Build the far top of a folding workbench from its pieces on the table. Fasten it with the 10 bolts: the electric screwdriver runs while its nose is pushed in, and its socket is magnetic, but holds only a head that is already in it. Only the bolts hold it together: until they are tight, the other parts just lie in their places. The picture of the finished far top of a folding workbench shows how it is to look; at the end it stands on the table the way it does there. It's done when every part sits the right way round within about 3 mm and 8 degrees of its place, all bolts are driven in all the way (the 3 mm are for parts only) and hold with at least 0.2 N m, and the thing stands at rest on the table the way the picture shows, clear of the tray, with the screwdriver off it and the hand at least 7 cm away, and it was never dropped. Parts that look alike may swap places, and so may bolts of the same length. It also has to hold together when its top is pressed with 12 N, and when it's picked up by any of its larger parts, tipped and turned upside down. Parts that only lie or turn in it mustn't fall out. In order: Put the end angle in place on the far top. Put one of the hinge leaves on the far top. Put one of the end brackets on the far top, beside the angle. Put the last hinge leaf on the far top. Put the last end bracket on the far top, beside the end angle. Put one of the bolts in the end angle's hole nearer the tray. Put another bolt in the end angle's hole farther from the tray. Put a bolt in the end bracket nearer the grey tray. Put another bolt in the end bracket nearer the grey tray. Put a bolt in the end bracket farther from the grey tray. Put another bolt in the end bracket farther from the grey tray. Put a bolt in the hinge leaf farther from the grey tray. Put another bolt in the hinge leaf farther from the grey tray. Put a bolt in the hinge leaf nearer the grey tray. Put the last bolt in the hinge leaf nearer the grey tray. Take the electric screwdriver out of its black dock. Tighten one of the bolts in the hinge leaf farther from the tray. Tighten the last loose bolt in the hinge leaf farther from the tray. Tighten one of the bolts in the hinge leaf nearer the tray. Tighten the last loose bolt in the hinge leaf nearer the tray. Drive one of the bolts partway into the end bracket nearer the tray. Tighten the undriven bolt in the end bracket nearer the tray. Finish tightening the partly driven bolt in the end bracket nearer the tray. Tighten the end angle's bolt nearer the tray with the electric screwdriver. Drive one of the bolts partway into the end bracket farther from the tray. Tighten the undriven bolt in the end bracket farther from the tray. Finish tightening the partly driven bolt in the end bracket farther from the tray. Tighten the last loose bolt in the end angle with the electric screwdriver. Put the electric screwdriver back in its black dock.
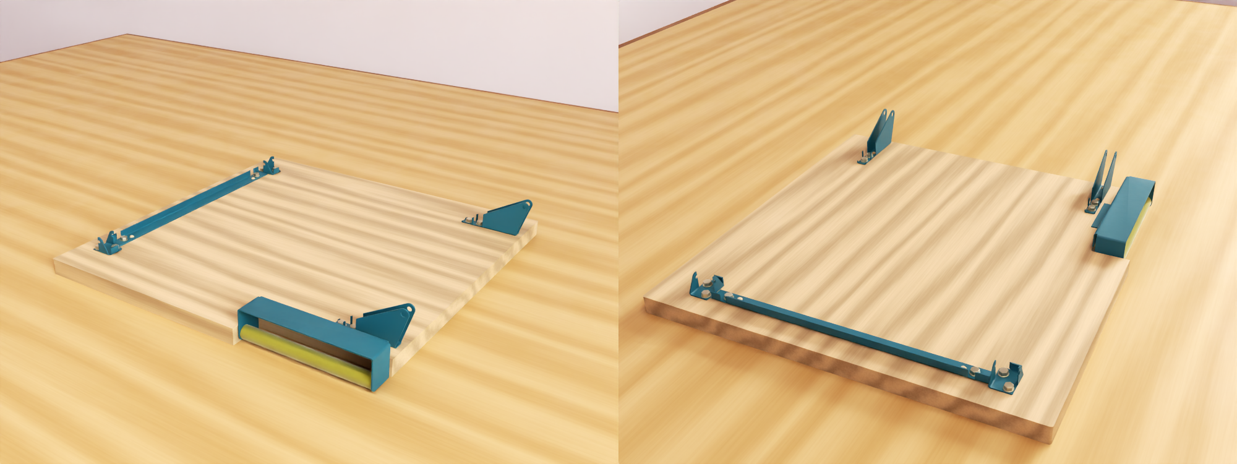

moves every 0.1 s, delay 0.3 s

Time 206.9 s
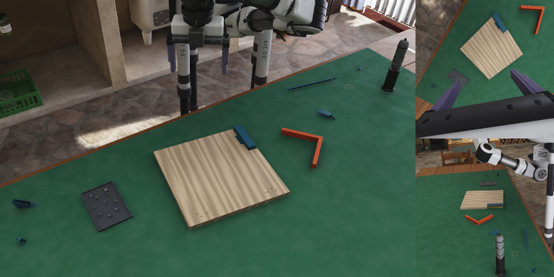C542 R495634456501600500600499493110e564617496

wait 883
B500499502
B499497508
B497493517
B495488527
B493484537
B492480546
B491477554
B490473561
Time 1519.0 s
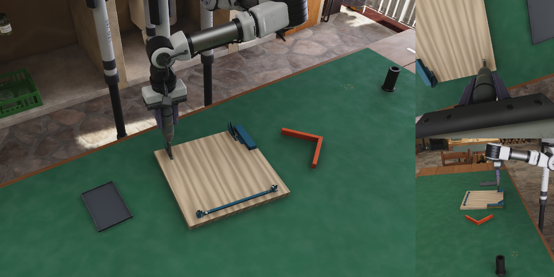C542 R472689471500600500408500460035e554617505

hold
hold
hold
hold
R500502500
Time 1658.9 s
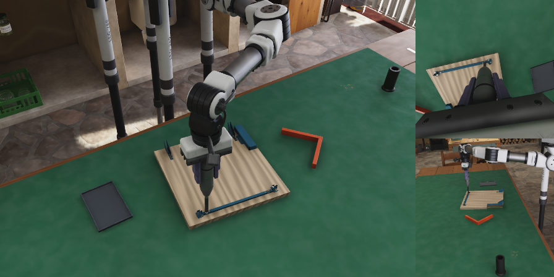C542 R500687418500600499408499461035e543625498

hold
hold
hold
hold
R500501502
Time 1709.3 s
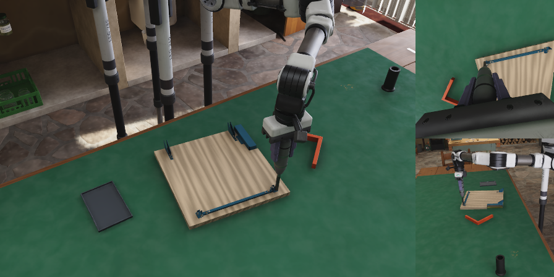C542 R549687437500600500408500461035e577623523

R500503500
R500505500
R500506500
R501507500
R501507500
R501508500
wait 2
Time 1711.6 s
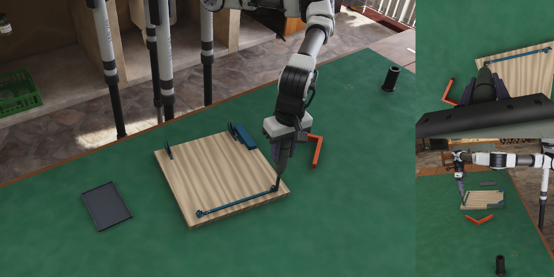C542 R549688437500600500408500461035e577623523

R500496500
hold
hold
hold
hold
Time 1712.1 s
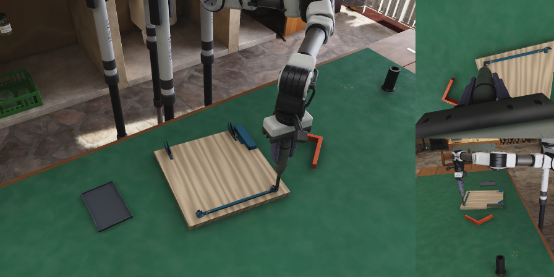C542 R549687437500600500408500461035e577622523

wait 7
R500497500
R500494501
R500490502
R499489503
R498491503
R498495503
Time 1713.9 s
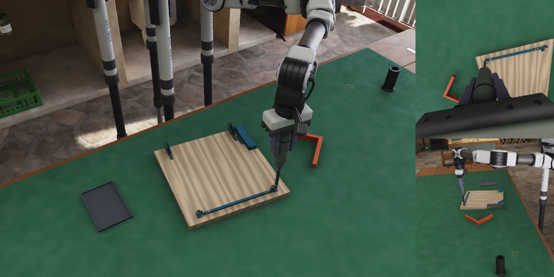C542 R548683439500600500408500461035e577620524

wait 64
R499499501
R497499502
R494498504
R493498505
R494499504
R496499502
hold
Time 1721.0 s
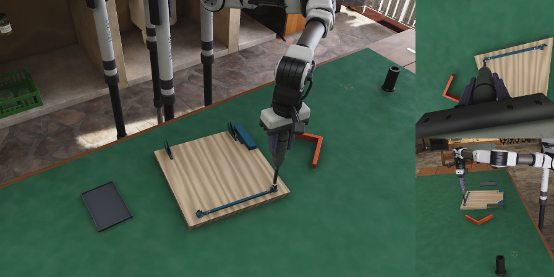C542 R547683440500600500408500461035e577620524

hold
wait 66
R501500499
R501502498
R501505497
R501506497
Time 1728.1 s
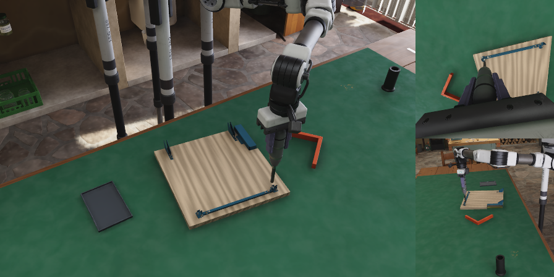C542 R545683440500600500408500461035e577619525

R501506498
R500504499
hold
hold
hold
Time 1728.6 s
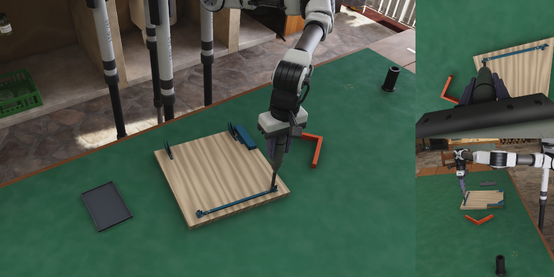C542 R546686439500600500408500461035e577621524

hold
R500499500
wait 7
R500499500
R500500500
hold
R500500500
R500500500
hold
hold
R500501500
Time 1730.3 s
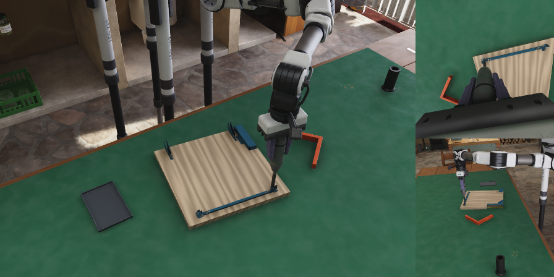C542 R546687439500600500408500461035e577622523

hold
R500502501
hold
hold
hold
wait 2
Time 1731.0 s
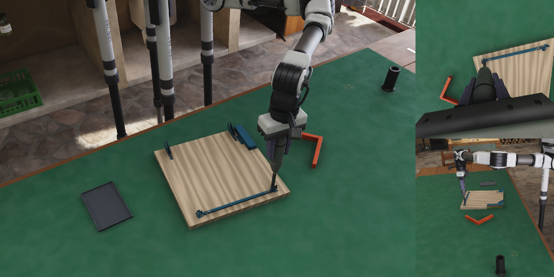C542 R546687439500600500408500461035e577622524

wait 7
R500503500
R500504500
R500505500
R499505500
hold
hold
hold
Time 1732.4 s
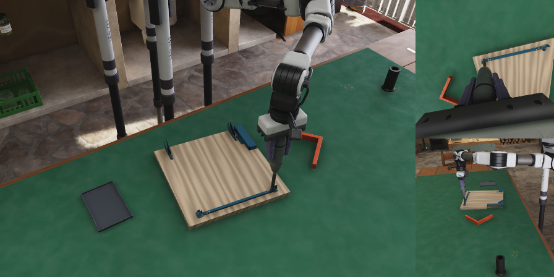C542 R546687439500600500408500461035e577622523

hold
hold
hold
hold
hold
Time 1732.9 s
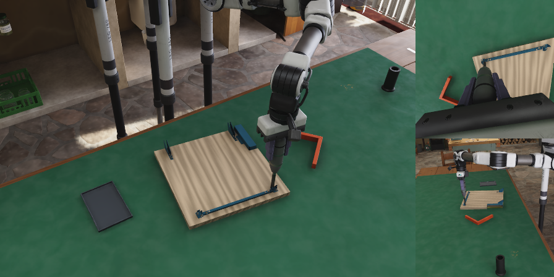C542 R546688439500600500408501461035e577622523

hold
hold
hold
hold
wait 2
R500503500
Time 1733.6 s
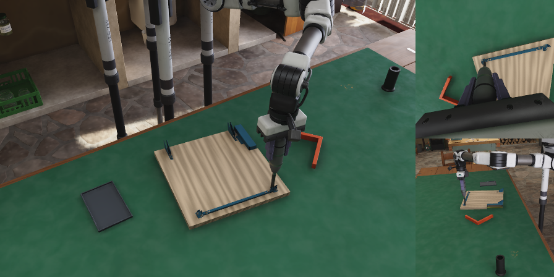C542 R546688439500600500408501461035e577622523

R500504500
R500506500
R500506500
R500506500
R500506500
hold
R500506500
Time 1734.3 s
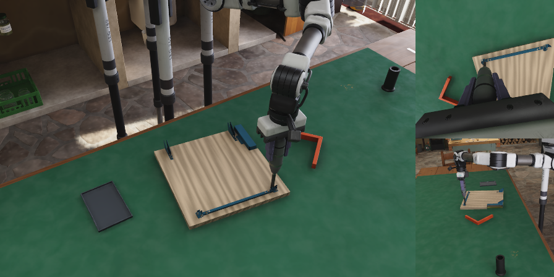C542 R546688439501600500408501461035e577622523

hold
hold
hold
hold
hold
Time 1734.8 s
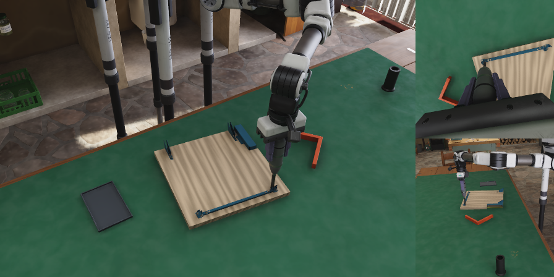C542 R546689439501600500408501461035e577623523

hold
hold
hold
hold
hold
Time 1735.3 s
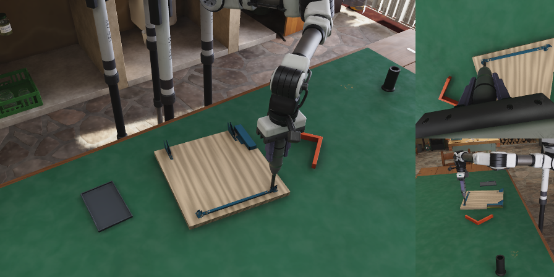C542 R546689439501600500408501461035e577623523

hold
hold
hold
hold
hold
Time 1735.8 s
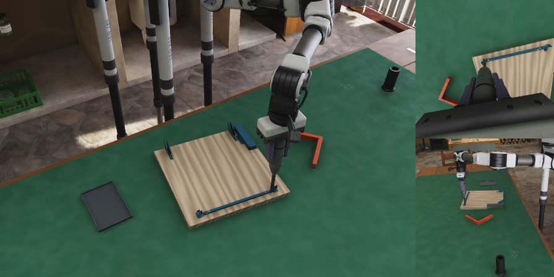C542 R546689439501600500408501460035e577623523

hold
hold
hold
hold
hold
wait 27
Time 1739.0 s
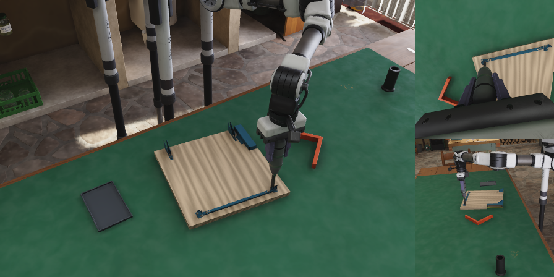C542 R546689439501600500408501461035e577623523

hold
hold
hold
hold
hold
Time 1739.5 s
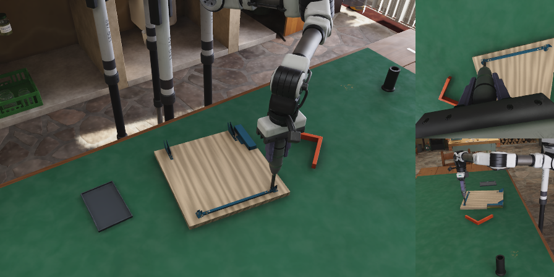C542 R546689439501600500408501461035e577623523

hold
hold
hold
hold
hold
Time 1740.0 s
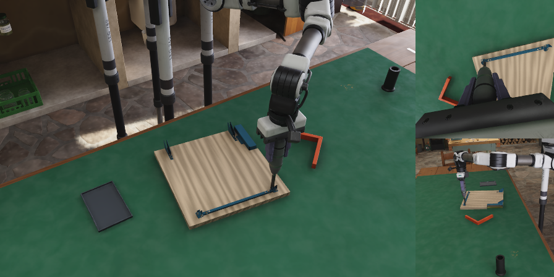C542 R546689439501600500408501461035e577623523

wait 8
R500503501
R500500500
R500497500
R500498500
R500499500
R500498500
hold
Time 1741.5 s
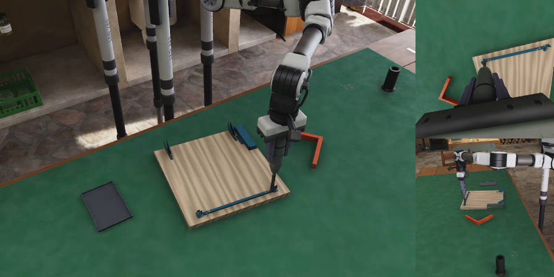C542 R546688439500600500408500461035e577622523

R500497500
hold
hold
hold
hold
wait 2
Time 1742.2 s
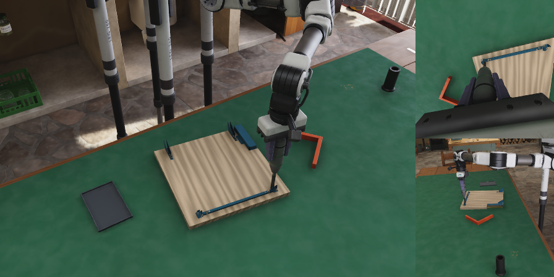C542 R546688439500600500408500461035e577622523

hold
hold
R500498500
hold
hold
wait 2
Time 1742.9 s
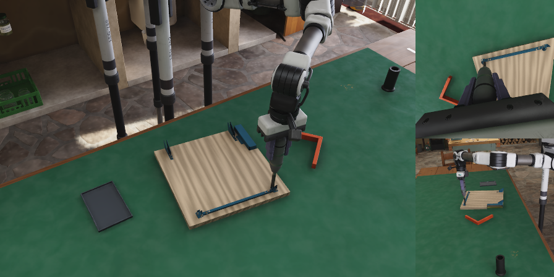C542 R546687439500600500408500461035e577622523

R500496501
R500492501
R500487500
R500485500
R502490500
R505496500
R506500499
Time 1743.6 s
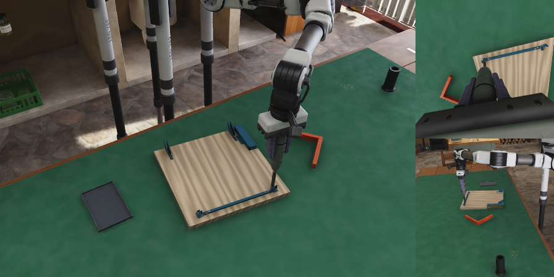C542 R546685439500600500408500461035e577621524

R506500499
hold
hold
hold
hold
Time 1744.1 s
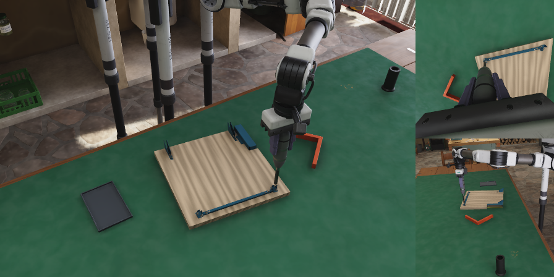C542 R548683439500600500408500461035e577620524

hold
R500499500
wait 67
R500500500
R500502499
R501504497
R501506496
R501506497
R500504499
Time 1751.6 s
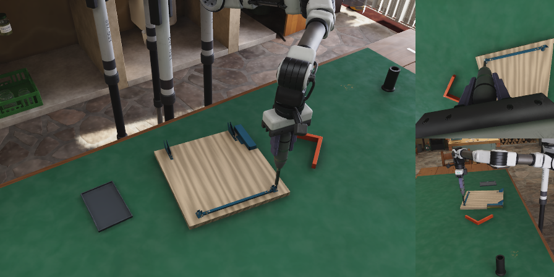C542 R548683438500600500408500461035e577620524

R500502500
hold
hold
hold
hold
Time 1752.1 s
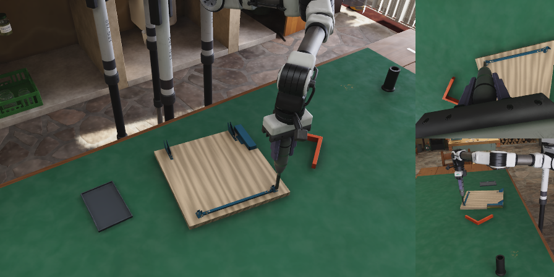C542 R549686437500600500408500461035e577622523

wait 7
R500501500
R500504500
R500506500
R500506500
R500508500
R500507500
R500507500
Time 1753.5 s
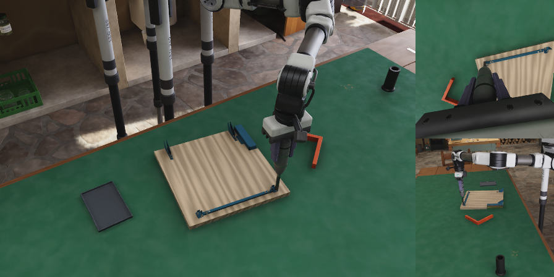C542 R549688437500600500408500461035e577622523

hold
hold
hold
hold
hold
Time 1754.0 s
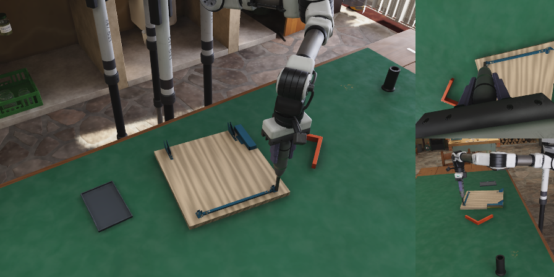C542 R549689437500600500408500461035e577623522

hold
hold
hold
hold
hold
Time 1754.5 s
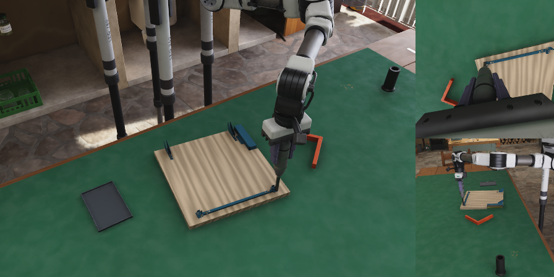C542 R549689437500600500408500461035e577623522

hold
hold
hold
hold
hold
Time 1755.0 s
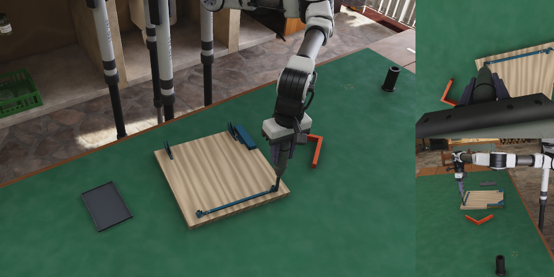C542 R549689437500600500408500460035e577623522

hold
hold
hold
hold
hold
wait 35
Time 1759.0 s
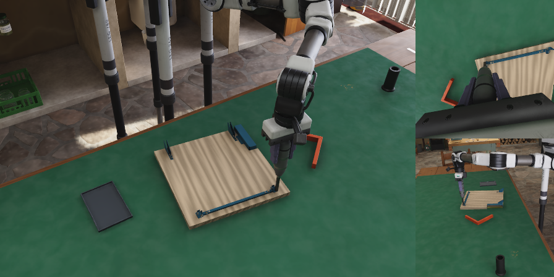C542 R549689437500600500408500461035e577623522

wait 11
R500503501
R500499500
R500497500
hold
R500499500
R500498500
R500497500
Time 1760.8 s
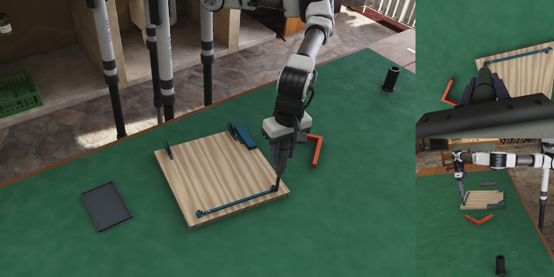C542 R549688437500600500408500461035e577623523

hold
hold
hold
hold
hold
